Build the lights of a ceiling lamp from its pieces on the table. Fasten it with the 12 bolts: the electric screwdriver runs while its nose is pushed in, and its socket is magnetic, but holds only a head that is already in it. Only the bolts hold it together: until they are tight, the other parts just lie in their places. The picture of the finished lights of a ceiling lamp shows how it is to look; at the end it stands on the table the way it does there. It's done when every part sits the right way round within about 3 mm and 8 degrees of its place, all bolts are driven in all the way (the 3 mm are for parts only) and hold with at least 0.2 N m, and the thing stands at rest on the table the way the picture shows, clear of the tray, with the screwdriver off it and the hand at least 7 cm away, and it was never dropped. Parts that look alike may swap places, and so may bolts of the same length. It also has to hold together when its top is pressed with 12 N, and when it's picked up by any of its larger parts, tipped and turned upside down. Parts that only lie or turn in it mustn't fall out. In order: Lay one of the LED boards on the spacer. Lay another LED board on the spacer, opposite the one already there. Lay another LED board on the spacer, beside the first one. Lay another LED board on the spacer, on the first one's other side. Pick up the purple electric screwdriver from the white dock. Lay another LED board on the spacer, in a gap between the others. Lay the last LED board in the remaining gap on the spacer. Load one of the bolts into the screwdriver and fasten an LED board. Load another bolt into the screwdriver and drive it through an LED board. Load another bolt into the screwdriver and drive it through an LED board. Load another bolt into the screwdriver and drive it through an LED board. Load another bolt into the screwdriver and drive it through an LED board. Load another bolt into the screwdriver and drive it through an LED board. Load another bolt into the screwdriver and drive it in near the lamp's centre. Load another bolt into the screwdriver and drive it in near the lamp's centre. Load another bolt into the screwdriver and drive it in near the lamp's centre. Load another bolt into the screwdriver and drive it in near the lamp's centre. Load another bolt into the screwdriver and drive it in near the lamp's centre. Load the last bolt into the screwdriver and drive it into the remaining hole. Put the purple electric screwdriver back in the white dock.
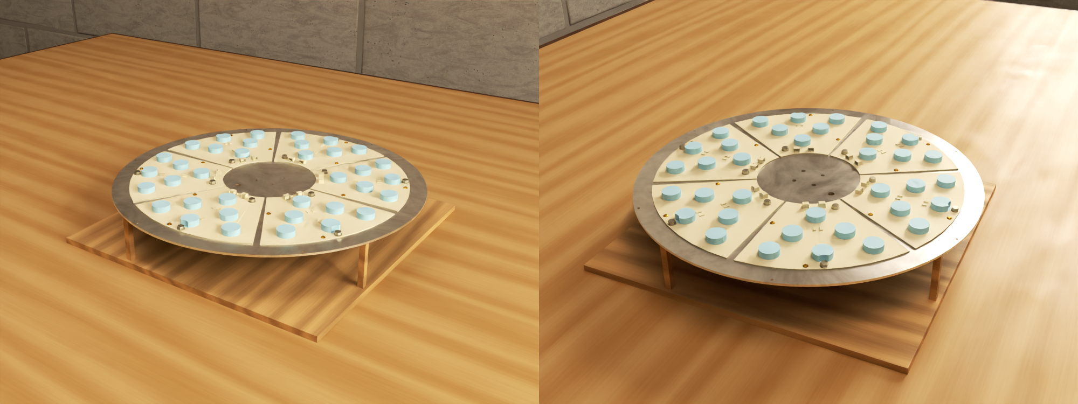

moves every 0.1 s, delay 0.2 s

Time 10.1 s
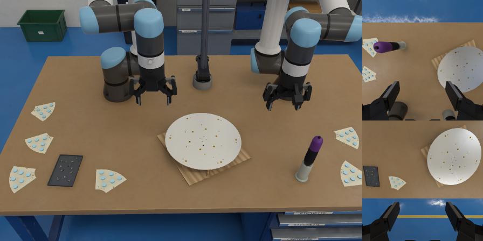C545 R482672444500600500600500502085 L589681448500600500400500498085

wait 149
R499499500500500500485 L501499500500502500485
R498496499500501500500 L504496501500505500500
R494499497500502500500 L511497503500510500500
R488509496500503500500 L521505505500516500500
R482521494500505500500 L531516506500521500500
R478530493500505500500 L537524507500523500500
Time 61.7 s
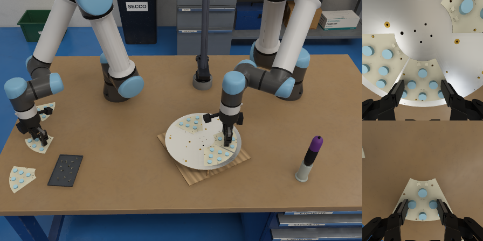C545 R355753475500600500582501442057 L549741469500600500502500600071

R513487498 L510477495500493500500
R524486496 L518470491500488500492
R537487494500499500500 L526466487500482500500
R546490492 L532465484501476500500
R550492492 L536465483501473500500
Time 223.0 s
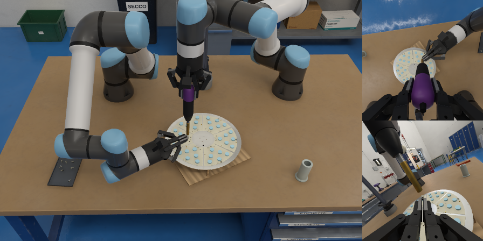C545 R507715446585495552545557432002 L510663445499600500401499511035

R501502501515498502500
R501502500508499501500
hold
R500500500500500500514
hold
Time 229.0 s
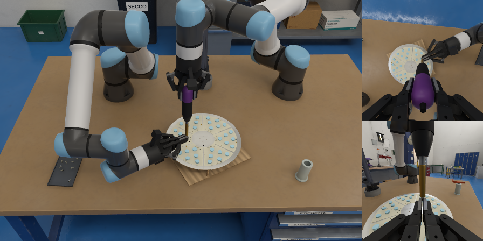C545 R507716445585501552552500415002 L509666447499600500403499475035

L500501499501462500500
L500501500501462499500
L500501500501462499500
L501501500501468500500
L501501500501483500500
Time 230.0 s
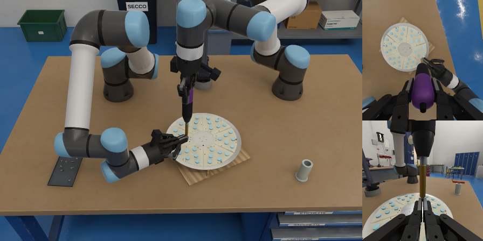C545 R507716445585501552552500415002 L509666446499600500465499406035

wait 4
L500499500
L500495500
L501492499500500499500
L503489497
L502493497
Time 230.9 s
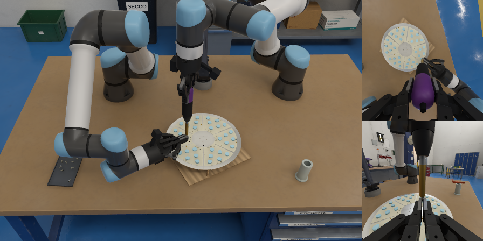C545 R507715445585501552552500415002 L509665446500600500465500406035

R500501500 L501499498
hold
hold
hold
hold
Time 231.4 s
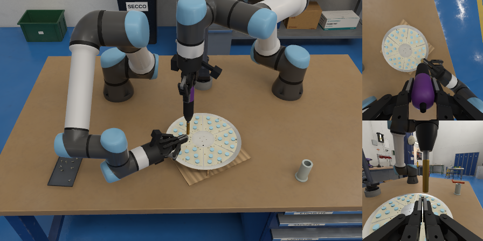C545 R507715445585500552552500415002 L510664445500600500465500406035

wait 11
L500499500
L499500501
L499502502
L499503503
R500499500 L499503503
R500500500 L499502502
R500500500 L500502500
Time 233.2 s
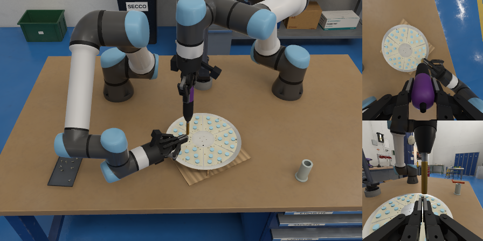C545 R507715445585500552552500415002 L509665446500600500465500406035

L500501500
L500501500
L499501500500501499500
L499501499
L498501499500500500500
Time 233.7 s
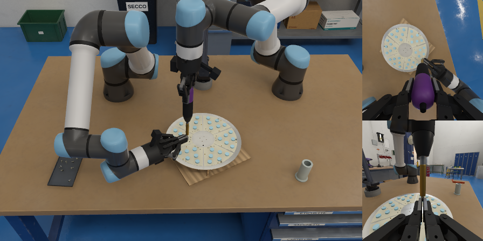C545 R507716445585501552552500415002 L509666447500600500465500406035

L499501499500501500500
L499501500499508500500
L500501500499517500500
L501501500500527500500
L501501500500534500500
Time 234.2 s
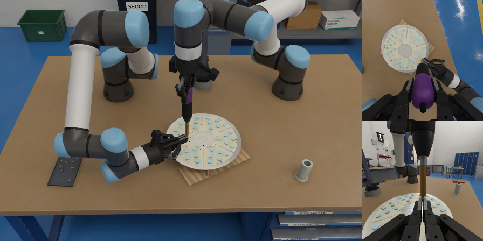C545 R507716445585501552552500415002 L509666446501600499456500410035

L500501501500538500500
L500501501500539500500
L500501501500538500500
L500501501500538500500
L500501501500538499500
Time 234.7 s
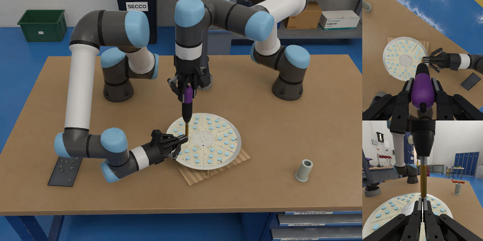C545 R507716445585501552552500415001 L509666447499600499410499457035

L500501500500535499500
L500501500500522500500
L500501500500507500500
L500501500
hold
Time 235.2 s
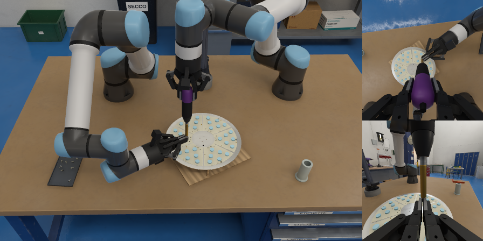C545 R507716445585501552552500415001 L509666447499600499401499512035

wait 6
L500500500
L500497500
L500494499
L502490497501499500500
L504489495
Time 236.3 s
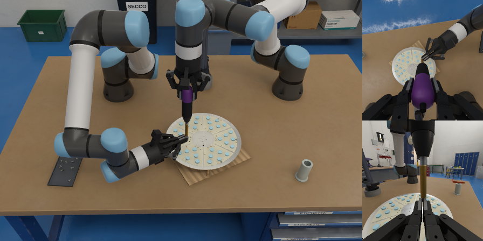C545 R507715445585501552552500415001 L509666447500600499401500512035

L503495496
L501500498
L500501499
hold
hold
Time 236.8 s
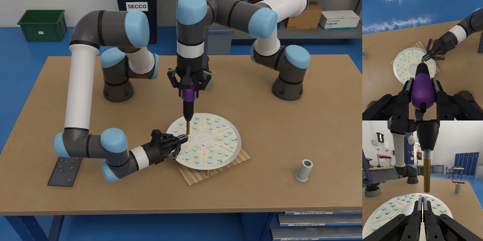C545 R507715445585500552552500415002 L510664445499600500401499511035

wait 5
R500500500502500500500
R501500500505500501500
R501501501511499503500
R500501501517499505500
R500500500522499506500
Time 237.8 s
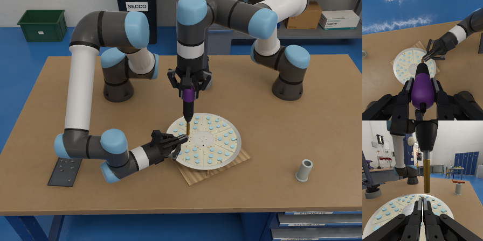C545 R507715445585499552552506415002 L510664445499600500401499511035

R500500500526498508500
R500501500528497509500
R500500500528497510500
R500500500524497509500
R501501500522497509500
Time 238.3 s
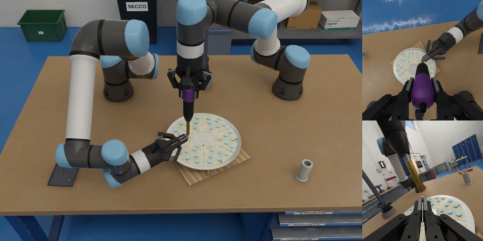C545 R507716445585488552550550430002 L510664445499600500401499511035

R501501500517497507500
R501500500510498505500
R500500500505499503500
hold
R500500500500500500514
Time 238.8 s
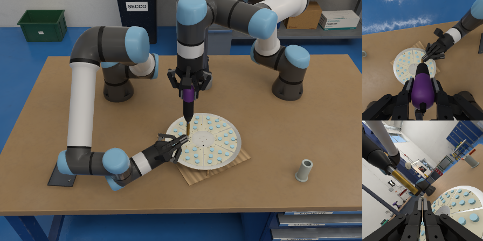C545 R507716446584483551545576452002 L510664445499600500401499511035

R500500500500500500494
hold
hold
hold
hold
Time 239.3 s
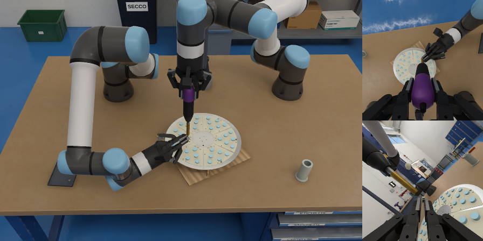C545 R507716446584483551544576453002 L510664445499600500401499511035

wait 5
R500500500498500499500
R500499500494501497500
R500499500488502494500
R500500500482503492500
R499500500478504491500
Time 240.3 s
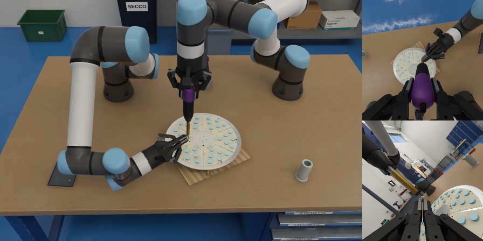C545 R507716446584483552546571448002 L510664445499600500401499511035

R499499499475504490500
R500499499473503490500
R500500500472502491500
R499500500474502493500
R499500500478501494500
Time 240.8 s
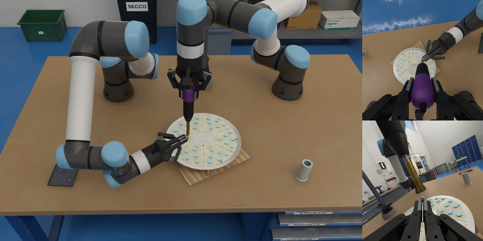C545 R507716445585491552552531420002 L510664445499600500401499511035

R500499500484500496500
R500499500491500498500
R500500500496501499500
hold
R500500500500500500500
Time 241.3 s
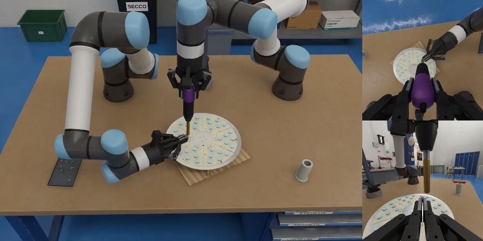C545 R507715445585500552552501415002 L510664445499600500401499511035

hold
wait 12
L499499501
L498501503
L497502504
L497502503
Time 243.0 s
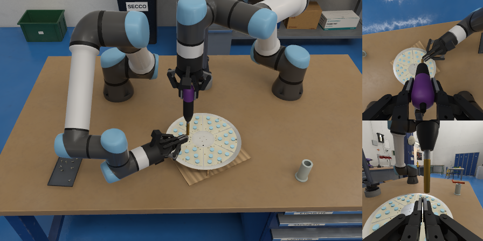C545 R507716445585500552552500415002 L509664446499600500401499511035

L497502502
L498503501
L500502501
L501501500
R500499500 L500501500
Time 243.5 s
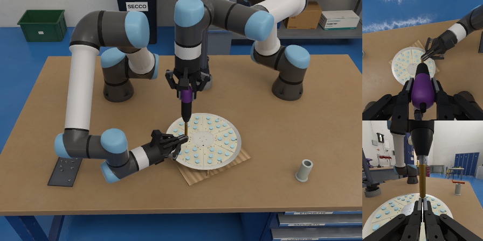C545 R507716445585500552552500415002 L508666447499600500401499511035

L499501499
L498500499
L498501499
L499501499500496500500
L500500500500488500500
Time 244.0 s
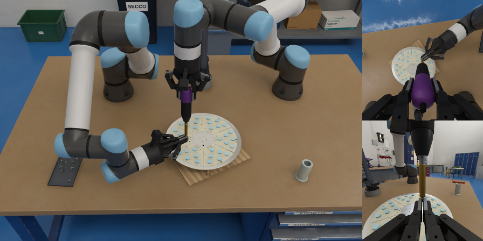C545 R507716445585500552552500415002 L508666446500600500401500511035

L501501500500478501500
L500499500500468500500
L500500500500464500500
L500500500500462500500
L500499500500462500500
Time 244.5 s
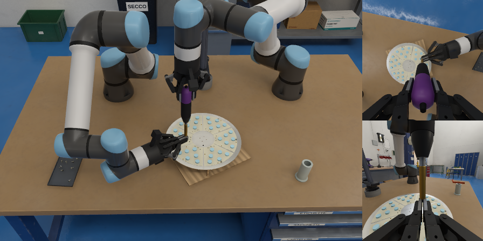C545 R507716445585500552552500415001 L508667446500600500406500465035

L500500499500461500500
L501500500500461500500
L501500500501462500500
L500499500500471500500
L500500500500486500500
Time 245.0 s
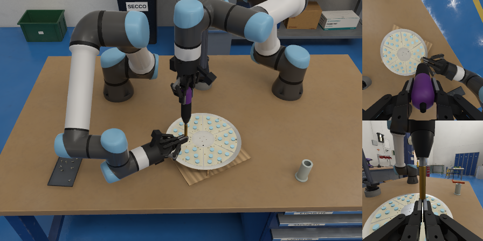C545 R507715445585500552552500415001 L508667446499600500454499411035

hold
hold
hold
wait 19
R500500500500500500514
R500500500500500500508
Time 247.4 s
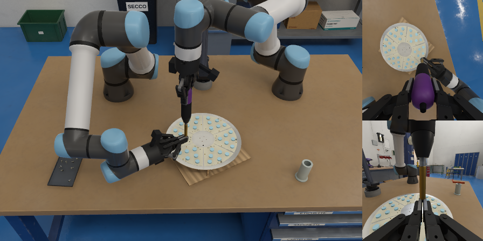C545 R507716445585500552552500415002 L508667446499600499465499406035

hold
hold
R499501500 L500496500
R495504497 L500491500
R488508495499499501500 L500488502
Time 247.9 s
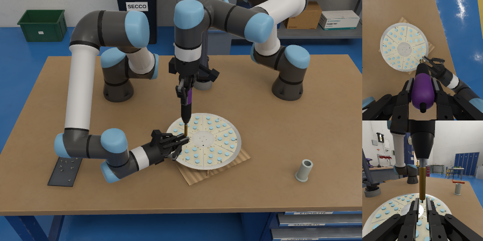C545 R507716445585500552552500415014 L508667446499600500465499406035

R478512494498497502500 L500488507
R469513495496494505500 L501493516
R459514497494490509500 L501502526
R453512500490486513494 L501511535
R450512502487483515500 L502518541
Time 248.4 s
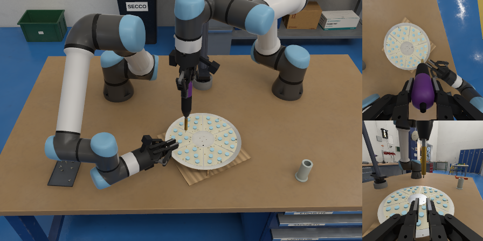C545 R493722443580510559560500420014 L508664453499600500465499406035

R450511503485482515500 L502520544
R449511504484481515500 L502521544
R449510503483481514500 L502520544
R448510502482480513500 L502520545
R449510503482480511500 L503520543
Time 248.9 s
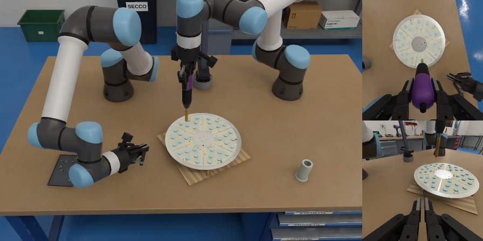C545 R464728444551546573582499443006 L509675476499600499465499406035

R449510503481480510500 L502521542500500499500
R448510502480480509500 L501522538
R448510501479481508500 L501521528
R449510501479481507500 L501520518
R449509502479481505500 L501514509
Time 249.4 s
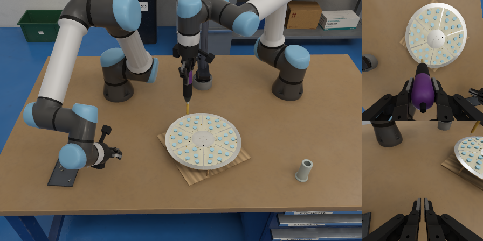C545 R436734445518576563597499475006 L510688497500600499465499406035

R450509502478480503500 L501508502
R451510501478481502500 L500503500
R451510501478481501500
R451511501478481499500
R456512500479482498500
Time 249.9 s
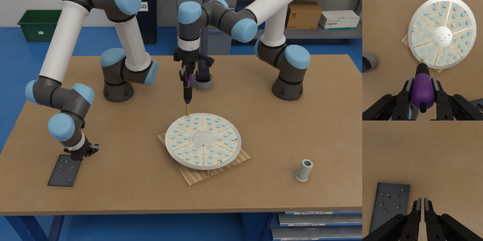C545 R408740446498595531600499510006 L510693500500600499465499406035

R463514500481483498500
R474514500485486498500
R487512500490491498500
R495509500494495499500
hold
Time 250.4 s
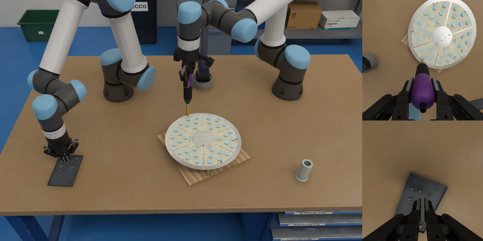C545 R391747446499600502593500536006 L510693500500600499465499406035

R500501499499499500500
hold
R500500500
hold
hold
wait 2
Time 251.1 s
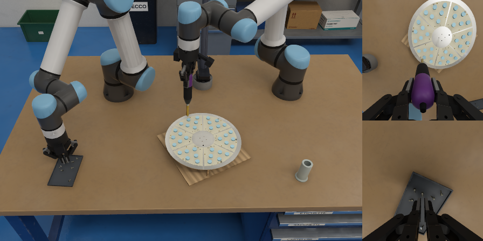C545 R391748446500600500593501538006 L510693500500600499465499406035

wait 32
R500503499500499500500 L500500499
R500505498500497500500 L500502499
R501506499500497500500 L500503499
R501505499500498500500 L499503499
R500505500 L500503499
R500505500 L500503500
R500504500 L500502500
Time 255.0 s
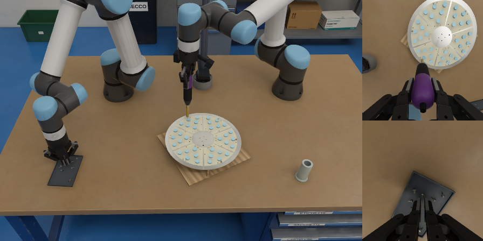C545 R391750445500600500591500541006 L510695499500600499465499406035

hold
L500501500
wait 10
L500501500
hold
hold
hold
hold
